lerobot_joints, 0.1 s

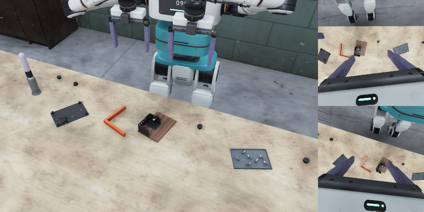R joints 90 41 -59 123 -72 115 -96, 333 -167 308, 0 0 -100, -2 100 0, 128. L joints 118 28 -92 94 -64 100 -111, 428 102 354, -1 -1 -100, -3 100 -1, 128. Torso joints 358. Base. Camera 1271 243 918, -70 -21 -68, -29 96 -1
{"right_j1.pos": 90.2, "right_j2.pos": 41.5, "right_j3.pos": -59.5, "right_j4.pos": 123.0, "right_j5.pos": -72.1, "right_j6.pos": 115.2, "right_j7.pos": -95.8, "right_grip.pos": 100, "left_j1.pos": 117.7, "left_j2.pos": 27.9, "left_j3.pos": -91.5, "left_j4.pos": 93.8, "left_j5.pos": -64.4, "left_j6.pos": 99.7, "left_j7.pos": -110.8, "left_grip.pos": 100, "t1.pos": 357.9, "forward.pos": 0.0, "left.pos": 0.0, "turn_left.pos": 0.0}

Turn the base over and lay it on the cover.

{"right_j1.pos": 90.1, "right_j2.pos": 42.9, "right_j3.pos": -59.0, "right_j4.pos": 124.0, "right_j5.pos": -71.4, "right_j6.pos": 115.3, "right_j7.pos": -95.0, "right_grip.pos": 100, "left_j1.pos": 117.5, "left_j2.pos": 26.4, "left_j3.pos": -91.2, "left_j4.pos": 93.0, "left_j5.pos": -64.9, "left_j6.pos": 99.4, "left_j7.pos": -111.5, "left_grip.pos": 100, "t1.pos": 357.9, "forward.pos": 0.0, "left.pos": 0.0, "turn_left.pos": 0.0}
